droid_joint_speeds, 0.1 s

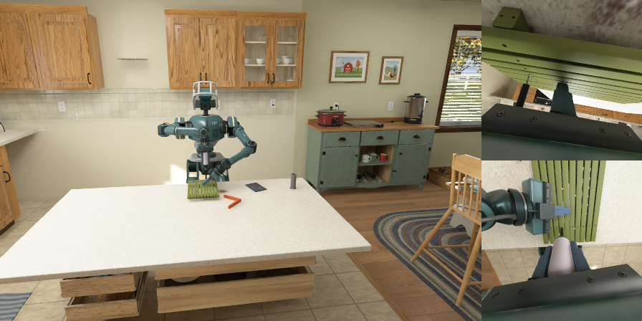R joints 98 19 -92 93 -82 90 -117, 451 -27 961, 0 0 -100, 18 -98 0, 33. L joints 68 21 -87 70 -62 52 -68, 508 -42 811, -11 -74 -67, 99 -14 -1, 0. Torso joints 348. Base. Camera 2499 -86 1568, -95 14 -29, 15 99 0

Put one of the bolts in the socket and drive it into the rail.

[-0.02, 0.02, -0.02, 0.03, -0.02, -0.02, 0.01, 0.99, 0.00, 0.00, 0.00, 0.00, 0.00, 0.00, 0.00, 1.00, 0.000, 0.000, 0.000, 0.00]
